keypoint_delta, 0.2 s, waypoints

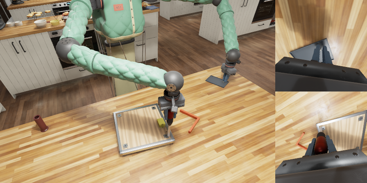R 116 618 553, 0 100 0, -98 0 -20, 32. L 626 796 1063, 0 100 0, 18 0 -98, 10. Base. Camera 821, -4 63 77, 100 7 0

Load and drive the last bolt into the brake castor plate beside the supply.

R500499500468500494531500506 L501508500499500500498500500 B500500500
